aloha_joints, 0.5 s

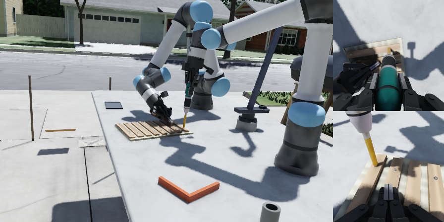R joints 6 24 127 123 36 56, 404 -53 37, -37 77 -52, 90 43 -1, 0. L joints 44 2 112 118 95 44, 334 0 200, 12 1 -99, 0 100 1, 29. Camera 846 1185 443, -31 -91 -26, -95 31 7
[0.770, 0.026, 1.960, 2.067, 1.666, 0.763, 0.34, 0.104, 0.416, 2.219, 2.139, 0.633, 0.983, 0.00]

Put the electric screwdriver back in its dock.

[0.749, 0.034, 1.951, 2.054, 1.642, 0.743, 0.23, 0.108, 0.425, 2.221, 2.164, 0.642, 0.997, 0.00]
